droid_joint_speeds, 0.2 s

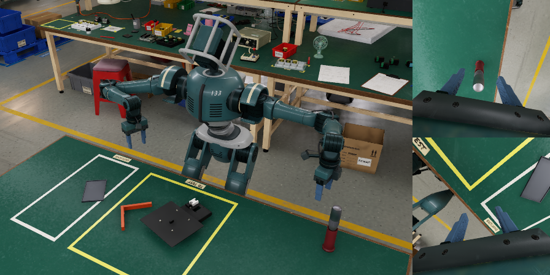R joints 68 68 -63 135 -91 100 0, 319 -249 171, 0 0 -100, 91 -42 0, 60. L joints 81 89 -63 77 -94 107 -112, 351 619 253, 0 -1 -100, -98 17 0, 70. Torso joints 352. Base. Camera 1550 816 1202, -74 -42 -53, -49 87 -1

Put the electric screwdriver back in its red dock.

[0.00, 0.00, 0.00, 0.00, 0.00, 0.00, 0.00, 0.46, -0.03, 0.09, 0.03, 0.42, 0.15, 0.01, 0.35, 0.36, 0.000, 0.000, 0.000, 0.00]
